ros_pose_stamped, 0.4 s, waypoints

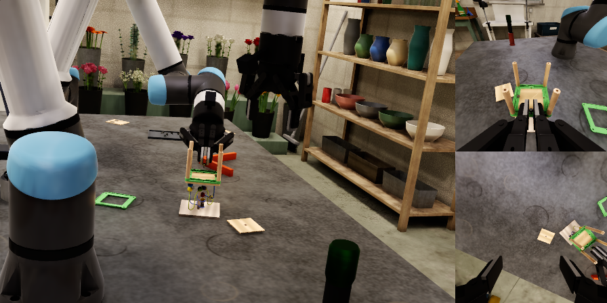R 431 -281 250, 0 0 -100, -50 87 0, 85. L 377 -53 115, -23 -86 -46, -97 26 1, 6. Camera 67 -1169 439, 30 92 -26, 95 -28 10
right_pose: {position: {x: 0.4307, y: -0.2806, z: 0.2498}, orientation: {x: 0.257, y: -0.967, z: -0.001, w: 0.001}}
right_gripper: {position: 0.0854}
left_pose: {position: {x: 0.3770, y: -0.0534, z: 0.1150}, orientation: {x: 0.522, y: -0.677, z: 0.314, w: 0.413}}
left_gripper: {position: 0.0060}

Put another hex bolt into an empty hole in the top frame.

right_pose: {position: {x: 0.4305, y: -0.2807, z: 0.2498}, orientation: {x: 0.257, y: -0.966, z: -0.006, w: 0.002}}
left_pose: {position: {x: 0.3771, y: -0.0534, z: 0.1182}, orientation: {x: 0.524, y: -0.676, z: 0.315, w: 0.412}}
left_gripper: {position: 0.0000}
